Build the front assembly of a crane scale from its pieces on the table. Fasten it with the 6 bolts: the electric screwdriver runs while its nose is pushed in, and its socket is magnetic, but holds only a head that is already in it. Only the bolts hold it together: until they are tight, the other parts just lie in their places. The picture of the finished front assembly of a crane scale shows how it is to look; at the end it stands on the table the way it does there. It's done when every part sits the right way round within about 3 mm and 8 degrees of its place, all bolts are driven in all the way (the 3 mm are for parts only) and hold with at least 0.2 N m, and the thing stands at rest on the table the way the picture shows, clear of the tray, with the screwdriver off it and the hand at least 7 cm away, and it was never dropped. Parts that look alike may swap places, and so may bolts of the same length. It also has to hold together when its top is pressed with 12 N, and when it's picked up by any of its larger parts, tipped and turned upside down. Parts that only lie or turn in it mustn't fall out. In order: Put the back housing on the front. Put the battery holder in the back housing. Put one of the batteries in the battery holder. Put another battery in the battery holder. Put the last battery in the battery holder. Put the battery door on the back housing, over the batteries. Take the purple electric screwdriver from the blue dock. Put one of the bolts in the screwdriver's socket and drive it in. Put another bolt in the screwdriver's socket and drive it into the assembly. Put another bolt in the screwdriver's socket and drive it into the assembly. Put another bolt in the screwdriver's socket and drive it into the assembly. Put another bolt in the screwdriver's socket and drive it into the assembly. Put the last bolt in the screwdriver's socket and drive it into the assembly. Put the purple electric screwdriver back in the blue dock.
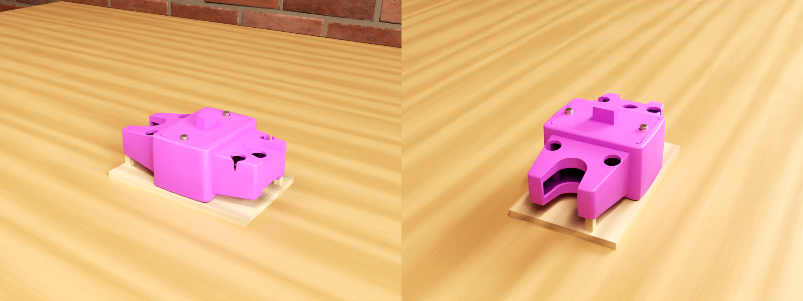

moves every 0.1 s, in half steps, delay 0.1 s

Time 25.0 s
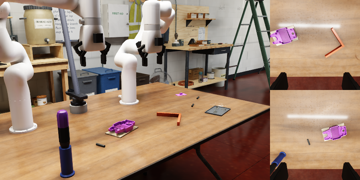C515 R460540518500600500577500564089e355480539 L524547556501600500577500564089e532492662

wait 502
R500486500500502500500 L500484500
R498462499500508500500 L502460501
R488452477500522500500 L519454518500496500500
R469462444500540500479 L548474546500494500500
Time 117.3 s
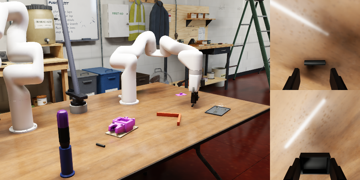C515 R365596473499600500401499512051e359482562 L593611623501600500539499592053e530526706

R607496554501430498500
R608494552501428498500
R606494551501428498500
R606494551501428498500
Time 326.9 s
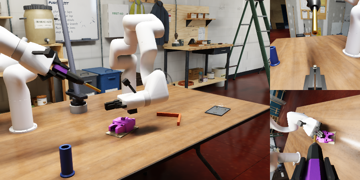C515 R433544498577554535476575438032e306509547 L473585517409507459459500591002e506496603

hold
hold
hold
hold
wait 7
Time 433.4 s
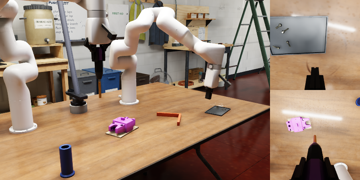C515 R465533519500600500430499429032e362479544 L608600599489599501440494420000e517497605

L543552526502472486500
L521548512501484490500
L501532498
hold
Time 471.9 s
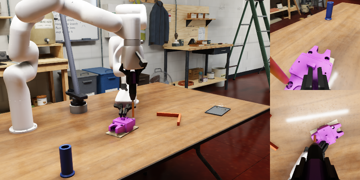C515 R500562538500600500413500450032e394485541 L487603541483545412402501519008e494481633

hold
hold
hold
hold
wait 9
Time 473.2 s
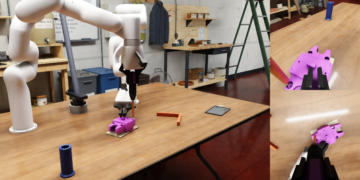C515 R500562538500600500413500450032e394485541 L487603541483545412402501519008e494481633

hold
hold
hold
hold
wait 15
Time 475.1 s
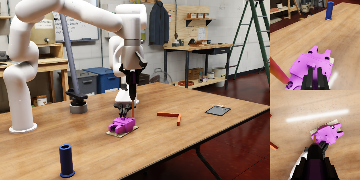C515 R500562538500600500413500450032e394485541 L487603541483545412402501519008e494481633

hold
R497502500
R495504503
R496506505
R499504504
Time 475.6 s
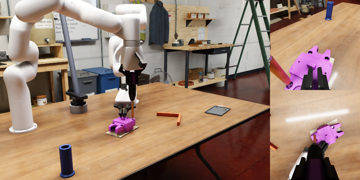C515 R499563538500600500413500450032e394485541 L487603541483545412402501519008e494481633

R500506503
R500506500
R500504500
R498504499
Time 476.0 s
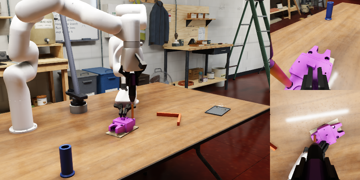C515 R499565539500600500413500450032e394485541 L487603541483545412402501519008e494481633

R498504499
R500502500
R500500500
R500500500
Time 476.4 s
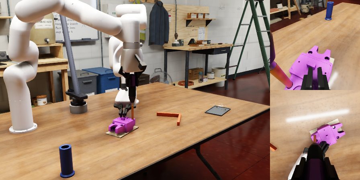C515 R499566539500600500413500450032e394485541 L487603541483545412402501519008e494481633

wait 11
L501518508
hold
R502500501
R503502503
R503504503
R500504500
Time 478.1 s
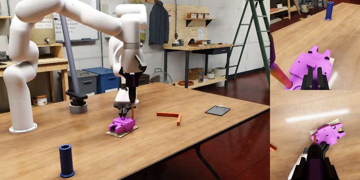C515 R499566539500600500413499450032e394485541 L487603541483545412402501519008e494481633

R496510499
R493516499
R493516499
R494514500
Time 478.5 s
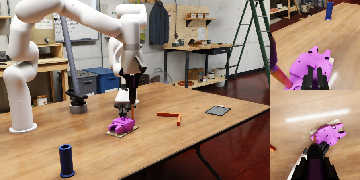C515 R499567539500600500413500450032e394485541 L487603541483545412402501519008e494481633

hold
hold
R497512500
hold
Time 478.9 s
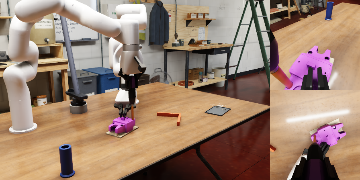C515 R499568539501600500413500450032e394485541 L487603541483545412402501519008e494481633

R497514500
hold
R497514497
hold
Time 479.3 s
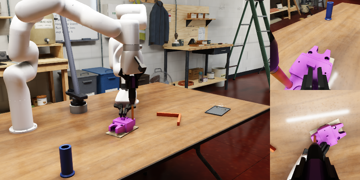C515 R499568539500600500413500450032e394485541 L487603541483545412402501519008e494481633

hold
R496512499
hold
hold
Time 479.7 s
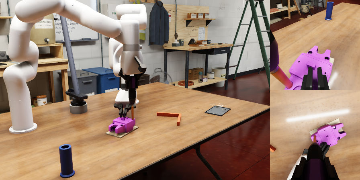C515 R499568539500600500413500450032e394485541 L487603541483545412402501519008e494481633

hold
R497512500
hold
R496512502
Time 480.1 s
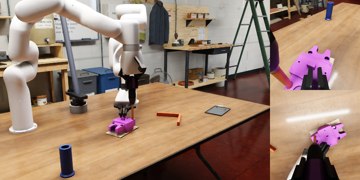C515 R499568539500600500413500450032e394485541 L487603541483545412402501519008e494481633

hold
hold
R496512499
hold
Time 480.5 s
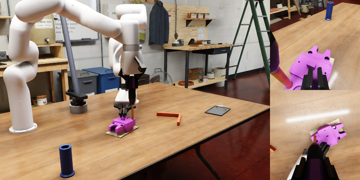C515 R499568539501600500413500450032e394485541 L487603541483545412402501519008e494481633

R496514499
hold
hold
hold
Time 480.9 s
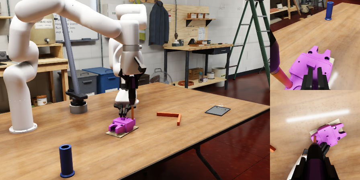C515 R499568539501600500413500450032e394485541 L487603541483545412402501519008e494481633

hold
hold
hold
hold
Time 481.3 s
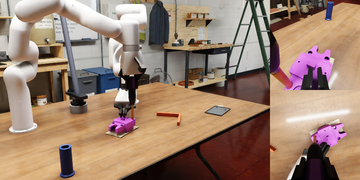C515 R499568539501600500413500450032e394485541 L487603541483545412402501519008e494481633

hold
hold
hold
R496514499
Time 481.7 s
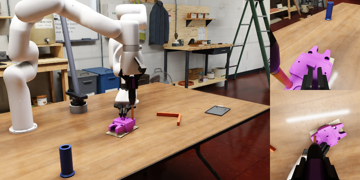C515 R499568539501600500413500450032e394485541 L487603541483545412402501519008e494481633

hold
hold
R497512500
hold
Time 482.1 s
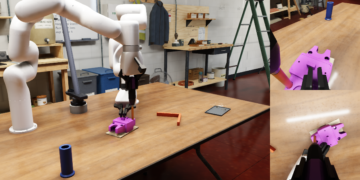C515 R499569539501600500413500450032e394485541 L487603541483545412402501519008e494481633

hold
hold
hold
R496512499
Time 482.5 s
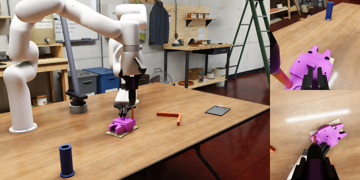C515 R499569539500600500413500450032e394485541 L487603541483545412402501519008e494481633

hold
R497512500
hold
R497514500
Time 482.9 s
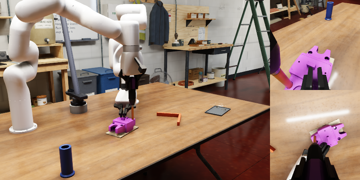C515 R499569539500600500414500449032e394485541 L487603541483545412402501519008e494481633

hold
R497512500
R497504500
R500498500
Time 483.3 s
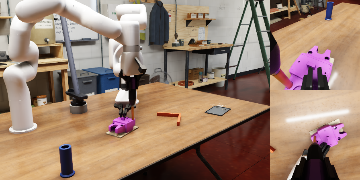C515 R499569539500600500413500450032e394485541 L487603541483545412402501519008e494481633

hold
R500502500
hold
hold
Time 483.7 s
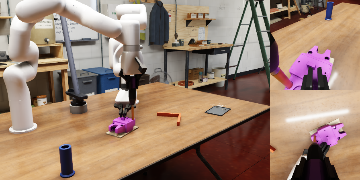C515 R499568539500600500413500450032e395485541 L487603541483545412402501519008e494481633

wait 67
R500500500
R500498500
R502492501
R500484500
R502472501 L500514506
R503460500 L500508503
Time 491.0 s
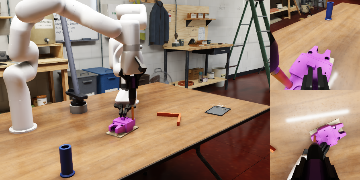C515 R499567539500600500413500450032e394485541 L487603541483545412402501519008e494481633

R503452500 L500496500
R500442497 L500484500
R490418494 L501470511
R472406487 L506458526501502498500e493492576
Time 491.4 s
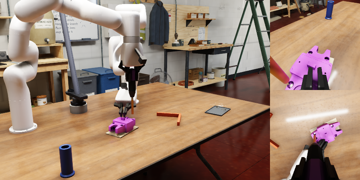C515 R499557539500600500413500450032e393485541 L487601541483547413402500519008e493480635

R445412475 L527456549507504495500
R419430465 L549454560511504491500
R403452460 L573472562513506488500
R397462460 L587486555514506486500
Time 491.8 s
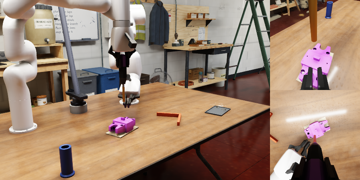C515 R486541533500600500413500450032e383481542 L494592551483552416402504521008e492480655

R430476475 L565496534511504491500
R471490491 L525498514e480504512
Le466502497
R497496497 L504500501501500498492e461502496
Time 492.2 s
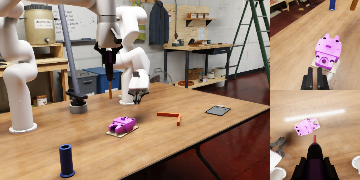C515 R475538529499600500413500450032e369479543 L504591557484557420403507524008e490481665

R469488487 L540500518506502492500e468504507
R435478474 L578502540513506488500
R429474469 L601504551517508486500
R444482479 L600504549520510486500
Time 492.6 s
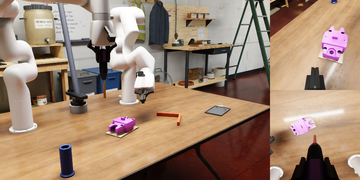C515 R466534526500600500413500450032e364479544 L515592562485563424405511528000e484482666

R471492491 L599506544521512484500
R488494495 L600506543523512483500
L597508543523512483500
L597508546523514483500
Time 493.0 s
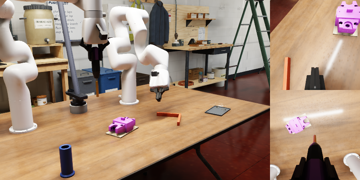C515 R461533524500600500413500450032e357480546 L535593572487575435409517538000e484481663

L600510549523514483500
L602510550523516485500
L600508549524516487500
L603506548524516487500
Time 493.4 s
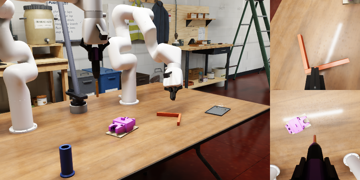C515 R461533524500600500413500450032e357480546 L556595582490586449416520550000e490480655

L603504546524516487500
L605504547524516487500
L602504544523516488500
L602506547522516490500
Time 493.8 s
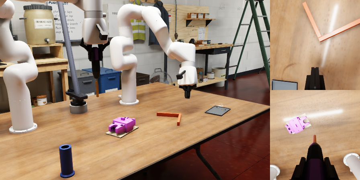C515 R461533524500600500413500450032e357480546 L577596591493594465424517562000e500480646

L604504544523516491500
L601504541523516491500
L603506543522516493500
L600508549519514493500
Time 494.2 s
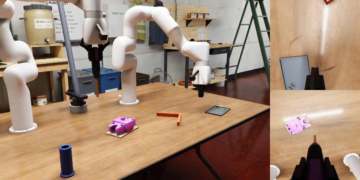C515 R461533524500600500413500450032e357480546 L598597600496598481433511573000e512482638

L599514550518514494500
L597520543518514494500
L587536540517512496500
L572548535514510496500
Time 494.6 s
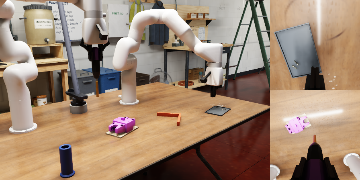C515 R461533524500600500413500450032e357480546 L618600610498600495441503580000e525489632

L545552525510506498500
L519546508
L504528498
hold
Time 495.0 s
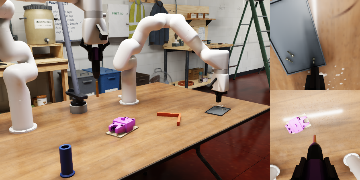C515 R461533524500600500413500450032e357480546 L627610614499600500444499583000e536496628

hold
L501498498501502498500
hold
L500500500500500500500
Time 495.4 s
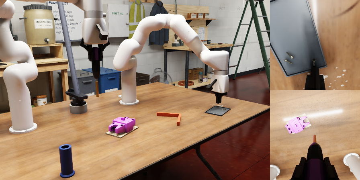C515 R461533524500600500413500450032e357480546 L627610614500600501444499583000e536497627

hold
hold
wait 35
L497504497
L488508492500498500500
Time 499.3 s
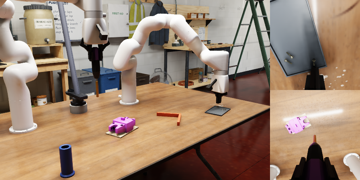C515 R461533524500600500413500450032e357480546 L626610614500600500444499583000e536497627

L481516489500496500500
L483522489
L493524496
L497520497
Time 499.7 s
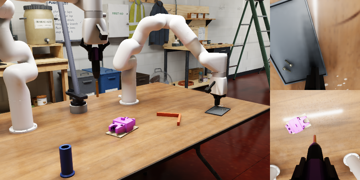C515 R461533524500600500413500450032e357480546 L624614612500600500442500582000e535496627

L498512496
L496506489
L490506484
L487506481
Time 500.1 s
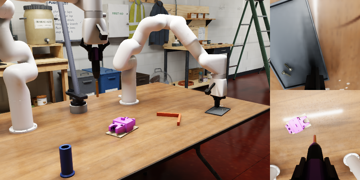C515 R461533524500600500413500450032e357480546 L623615611500600500442500582000e536497626

L487506481
L486506483
L487506484
hold
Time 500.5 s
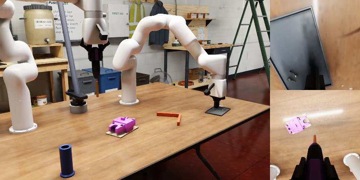C515 R461533524500600500413500450032e357480546 L621615607500600500443500582000e535497625

L495504496
L496496499
L499486502
L509470511500498500500
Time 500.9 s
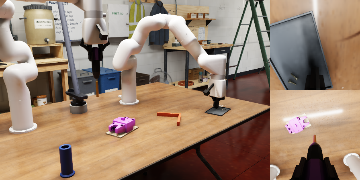C515 R461533524500600500413500450032e357480546 L620615607500600501443499582000e534496625

L518468516500498500514
L520490520500500500509
L512512513
L508514509
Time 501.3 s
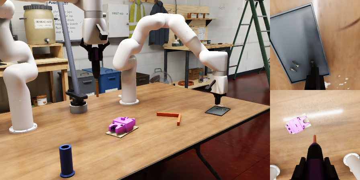C515 R461533524500600500413500450032e357480546 L623611610500600501442499582001e534496626

hold
hold
hold
hold
hold
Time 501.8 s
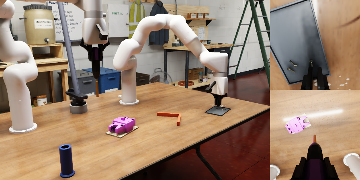C515 R461533524500600500413500450032e357480546 L624612610500600501442499582008e536497626

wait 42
L501504496500492500500
L504510493500484500500
L504518493500482500500
L503518497500488500500
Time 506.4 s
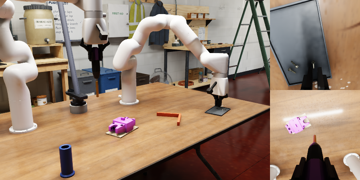C515 R461533524500600500413500450032e357480546 L625614609500600500437499577008e536497625

L501518498500494500500
L500514497
L498510499
L499504502500500500492
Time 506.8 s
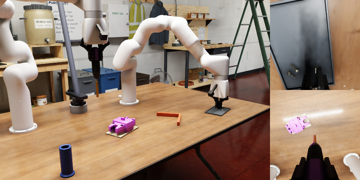C515 R461533524500600500413500450032e357480546 L625617609500600500433500575008e538499624

hold
hold
hold
hold
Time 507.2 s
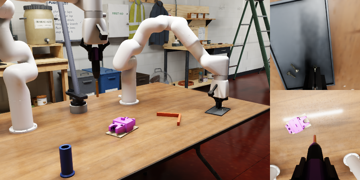C515 R461533524500600500413500450032e357480546 L625617609500600500433500575002e538499624

hold
hold
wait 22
R500498500500492500500 L498484499499500502500
R500498500500482500500 L496456499499502504500
